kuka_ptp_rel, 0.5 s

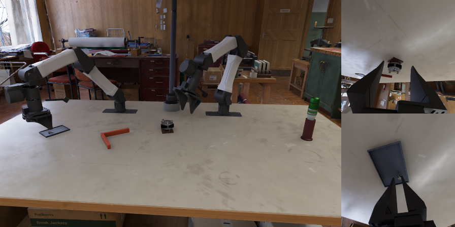R joints -36 43 65 72 89 4, 395 -533 38, 2 1 -100, 63 77 2, 18. L joints 50 -20 133 35 91 0, 236 97 82, 36 -39 -85, 76 65 2, 68. Camera 1361 104 476, -94 -8 -35, -8 100 0

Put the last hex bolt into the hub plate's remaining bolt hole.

R: PTP_REL {A1 0.07, A2 0.23, A3 3.06, A4 -3.42, A5 0.00, A6 0.56}
R: GRIP(11.8)
L: GRIP(68.5)
